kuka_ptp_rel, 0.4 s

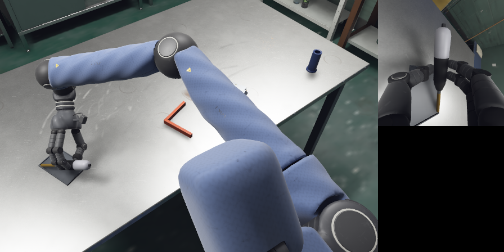R joints 103 -5 -122 60 -71 77 26, 729 213 70, -71 28 -65, -32 69 65, 26, tips 0 -26 176, 15 23 178, -15 23 177. Torso joints 512. Base. Camera -23 142 997, 58 -30 -76, -46 -89 0

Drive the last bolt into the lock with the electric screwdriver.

PTP_REL {A1 -5.16, A2 4.53, A3 6.08, A4 -0.60, A5 0.75, A6 2.61, A7 2.00}
GRIP(11.3)
SET_thumb({thumb_x 0.0, thumb_y 0.1, thumb_z -0.9})
SET_torso({t1 -2.5})
